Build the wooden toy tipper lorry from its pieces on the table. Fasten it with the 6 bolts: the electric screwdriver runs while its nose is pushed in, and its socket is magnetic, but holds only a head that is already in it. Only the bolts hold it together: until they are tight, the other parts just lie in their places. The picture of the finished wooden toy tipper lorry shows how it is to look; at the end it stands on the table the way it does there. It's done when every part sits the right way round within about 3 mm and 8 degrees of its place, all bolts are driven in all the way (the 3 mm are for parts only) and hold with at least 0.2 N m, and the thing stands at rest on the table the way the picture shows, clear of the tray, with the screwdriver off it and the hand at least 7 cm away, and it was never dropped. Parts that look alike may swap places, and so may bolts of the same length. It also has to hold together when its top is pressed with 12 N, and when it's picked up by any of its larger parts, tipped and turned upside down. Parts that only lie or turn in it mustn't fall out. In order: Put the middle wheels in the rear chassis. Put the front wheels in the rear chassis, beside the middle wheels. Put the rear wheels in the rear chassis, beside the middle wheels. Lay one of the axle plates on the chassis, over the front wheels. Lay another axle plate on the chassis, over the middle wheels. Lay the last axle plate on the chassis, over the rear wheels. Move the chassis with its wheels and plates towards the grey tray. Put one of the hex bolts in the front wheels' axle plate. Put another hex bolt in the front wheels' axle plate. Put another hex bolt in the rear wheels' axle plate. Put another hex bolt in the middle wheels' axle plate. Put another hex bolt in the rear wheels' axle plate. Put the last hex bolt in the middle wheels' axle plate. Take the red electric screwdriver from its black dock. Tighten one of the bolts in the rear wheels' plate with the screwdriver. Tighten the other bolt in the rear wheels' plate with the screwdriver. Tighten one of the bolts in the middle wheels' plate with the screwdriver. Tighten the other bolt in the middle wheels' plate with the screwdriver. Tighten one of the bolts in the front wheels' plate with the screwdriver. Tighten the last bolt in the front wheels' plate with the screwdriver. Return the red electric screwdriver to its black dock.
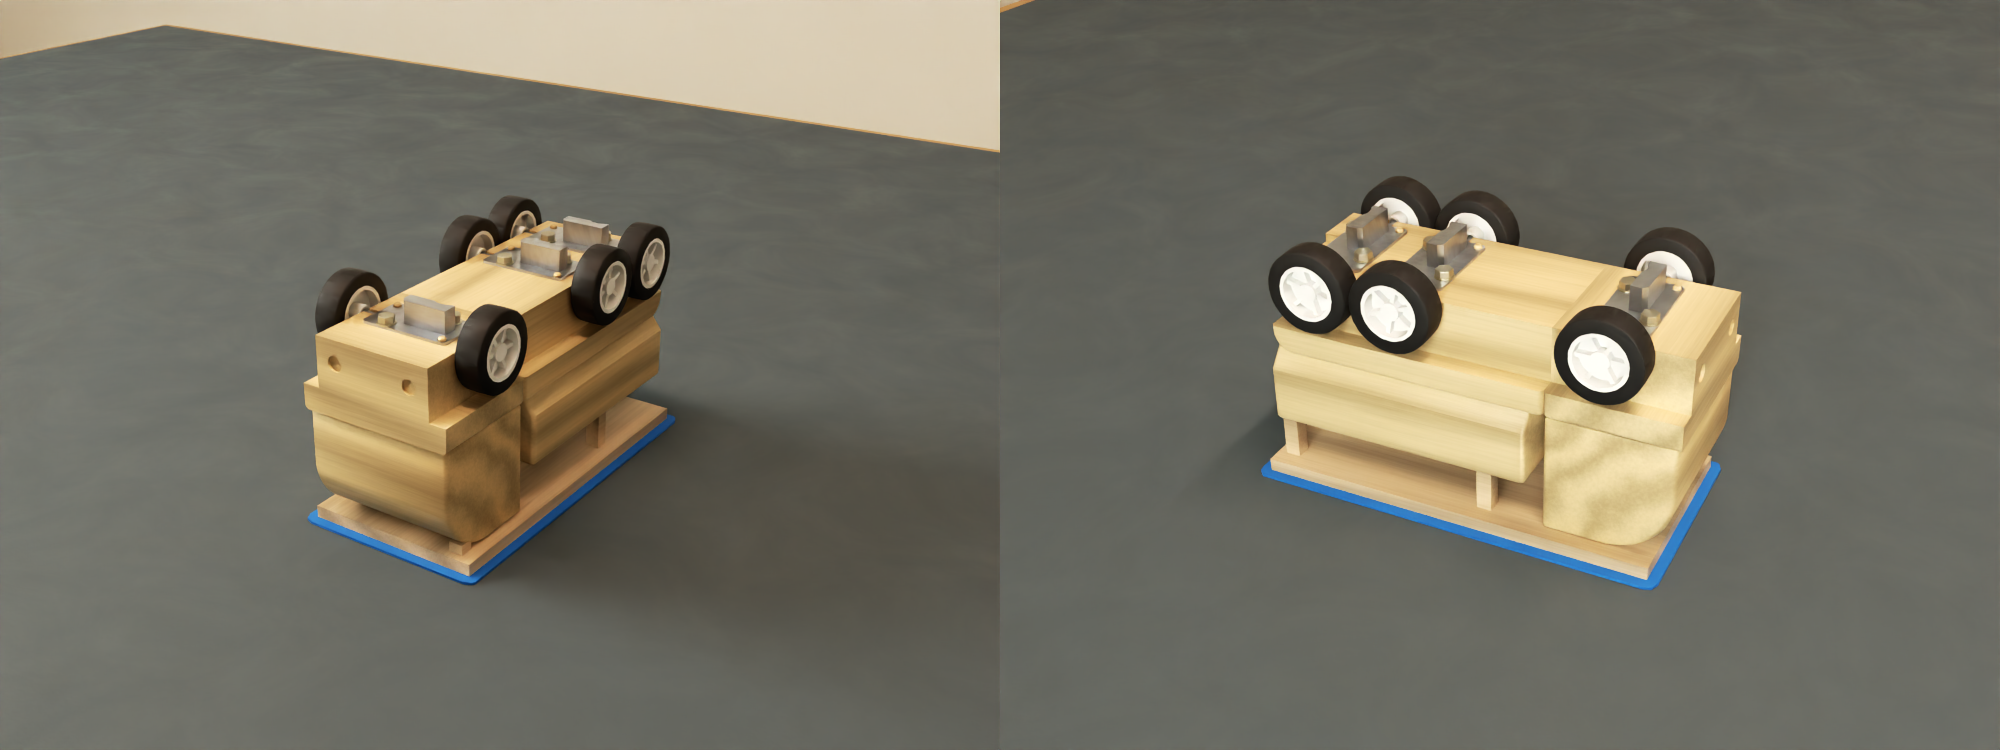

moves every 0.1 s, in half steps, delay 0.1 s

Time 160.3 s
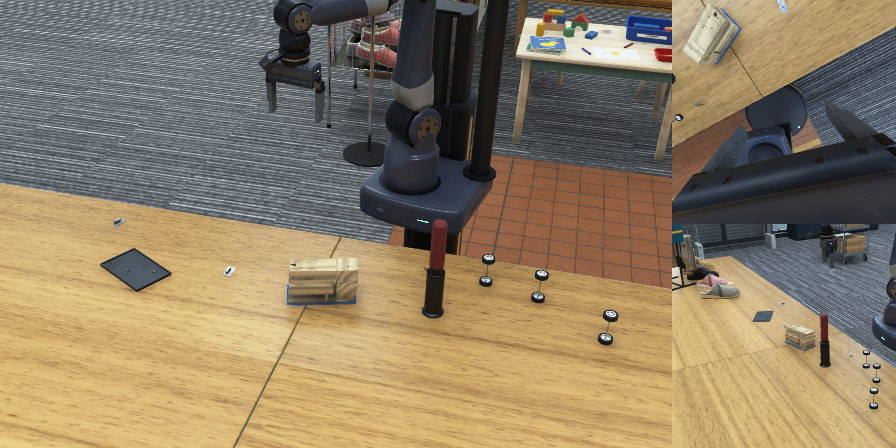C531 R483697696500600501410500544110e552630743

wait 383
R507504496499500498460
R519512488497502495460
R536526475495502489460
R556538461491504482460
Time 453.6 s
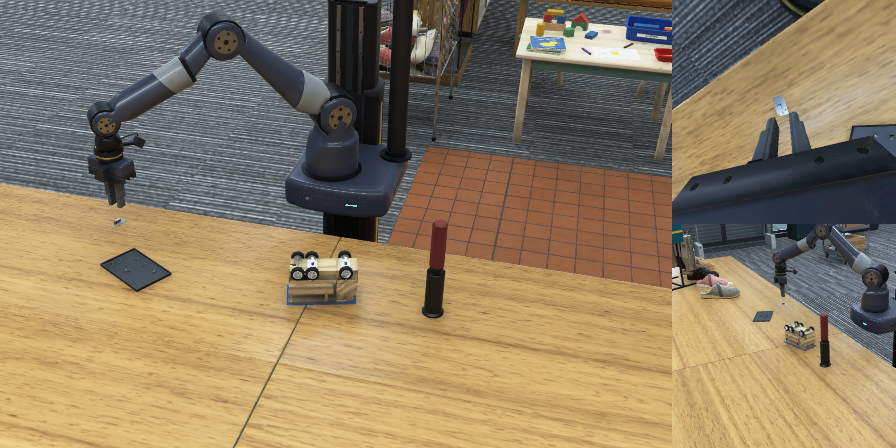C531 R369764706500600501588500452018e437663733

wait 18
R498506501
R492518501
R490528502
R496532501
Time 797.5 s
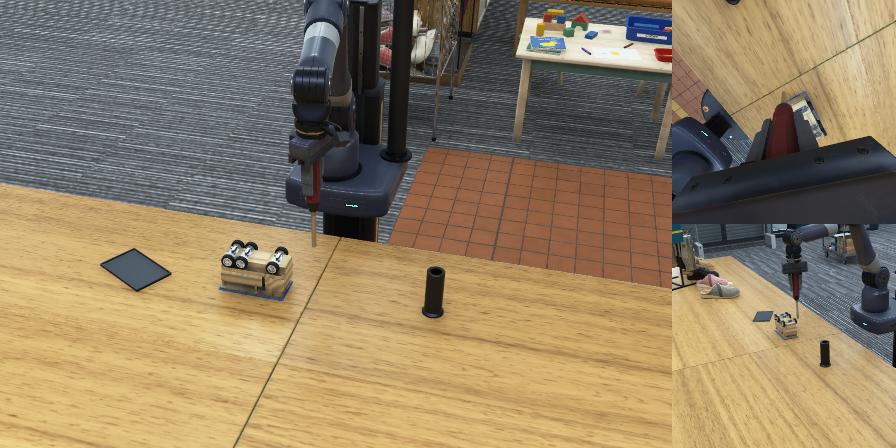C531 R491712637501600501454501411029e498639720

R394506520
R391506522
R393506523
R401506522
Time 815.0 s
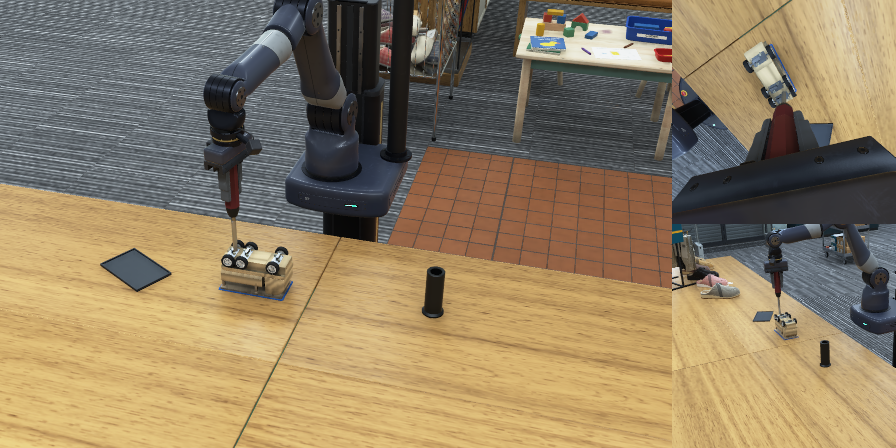C531 R451719641500600501454501411029e484643717

R496504508
R500506504
R499506503
R498508501
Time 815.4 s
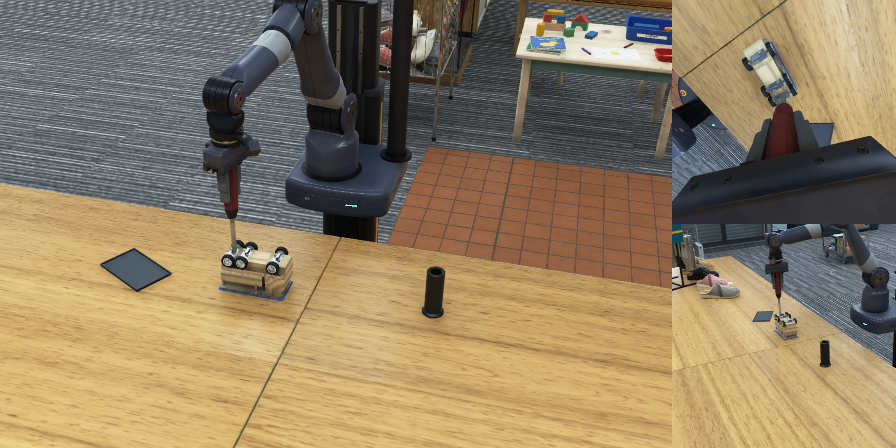C531 R450721642500600501454501411029e483643717

R499508503
R499512503
R499512503
hold
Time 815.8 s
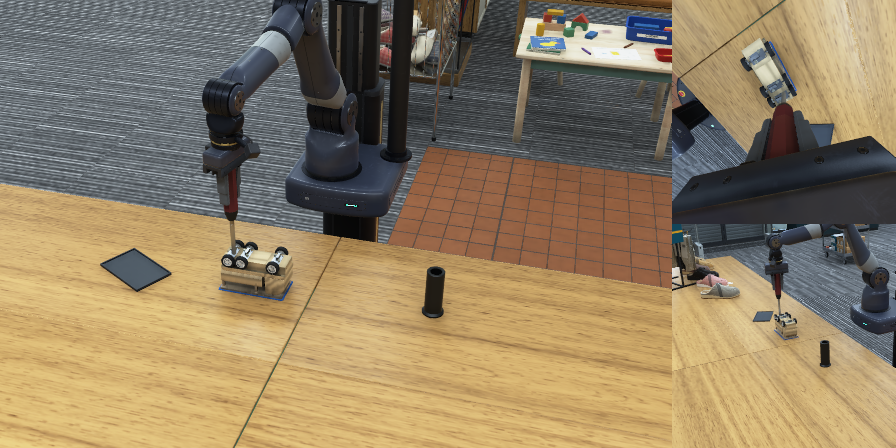C531 R450722642500600501454500411029e483643717

hold
hold
R499506503
hold
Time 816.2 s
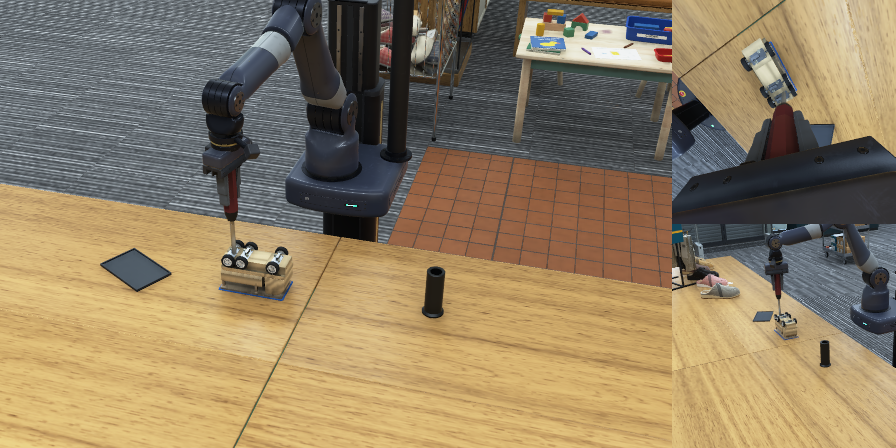C531 R450722642500600501454501411029e483643717

hold
R497506503
hold
R499506503
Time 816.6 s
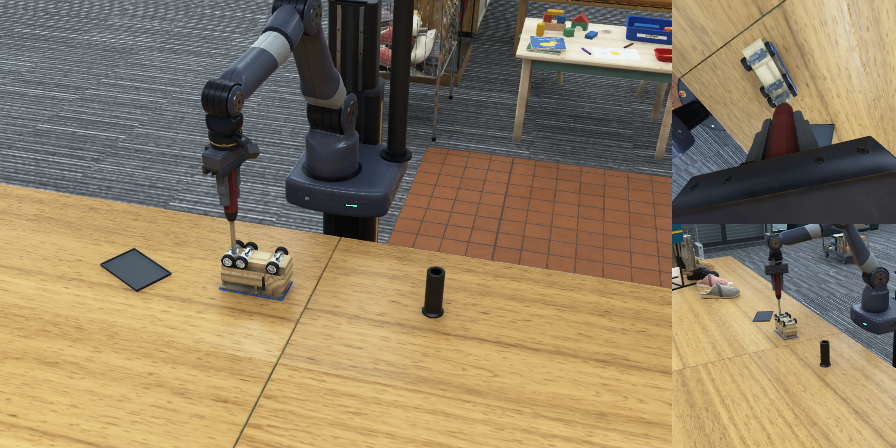C531 R450722642501600500454501411029e483643717

hold
hold
hold
hold
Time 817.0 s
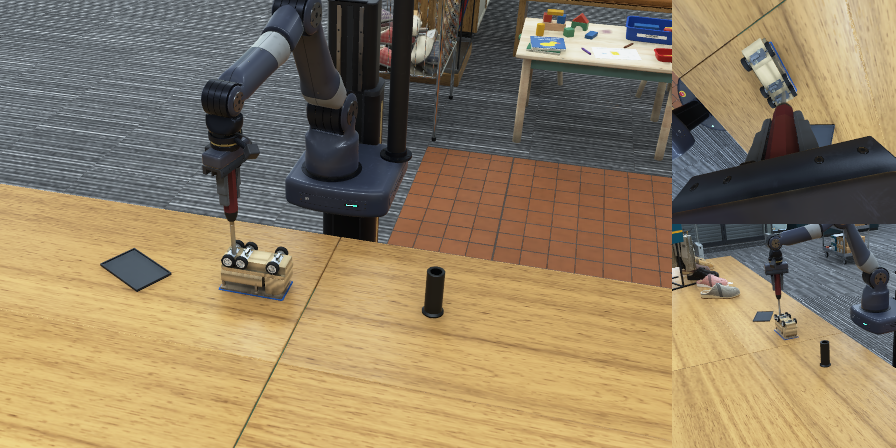C531 R450722642500600501454501411029e483643717

hold
hold
hold
R499506503
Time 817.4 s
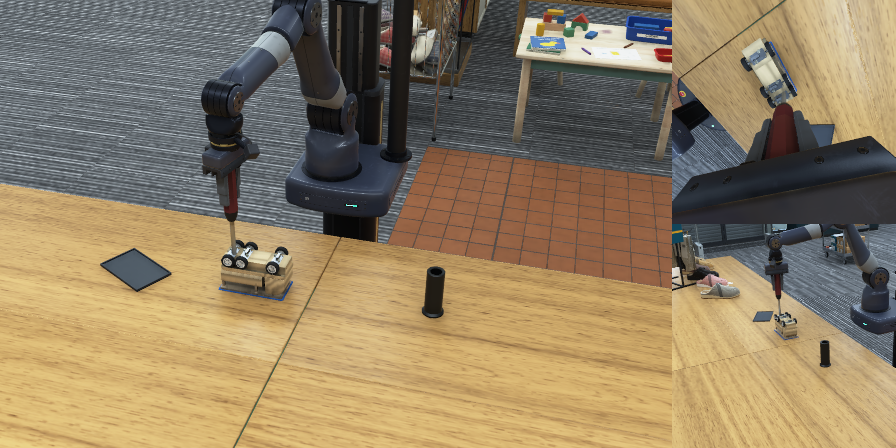C531 R450722642500600501454501411029e483643717

hold
R499506503
hold
R499506503
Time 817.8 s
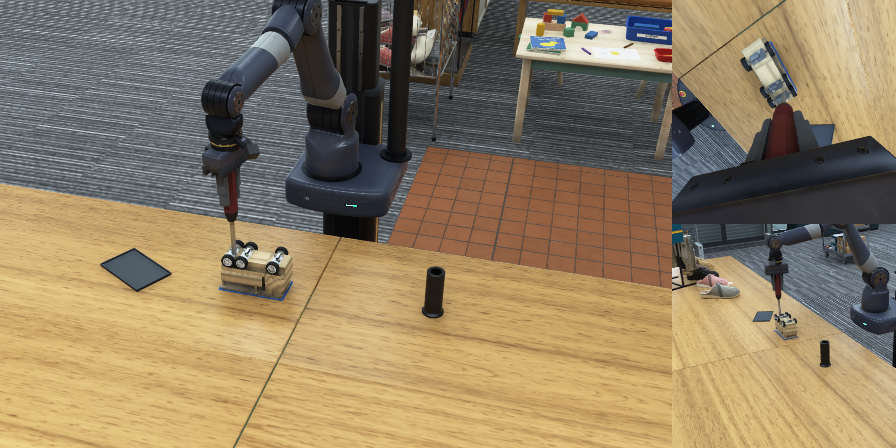C531 R450722642500600501454501411029e483643717

hold
hold
R499506503
hold
